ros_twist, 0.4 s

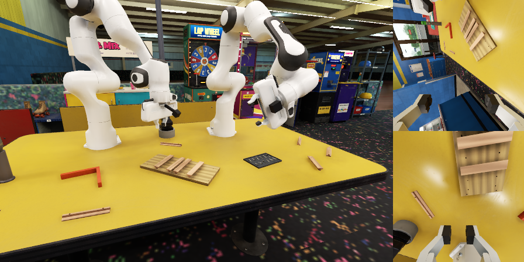R 285 -69 155, 0 -1 -100, 63 -77 1, 22. L 530 260 243, 0 -88 -47, 1 47 -88, 80. Camera 1155 -175 401, -91 29 -30, 30 95 1

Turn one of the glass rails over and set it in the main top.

right_twist: {linear: {x: -0.148, y: 0.127, z: -0.121}, angular: {x: 0.01, y: 0.00, z: 0.60}}
right_gripper: {position: 0.022}
left_twist: {linear: {x: -0.107, y: 0.038, z: -0.051}, angular: {x: -0.89, y: -0.01, z: 0.01}}
left_gripper: {position: 0.080}
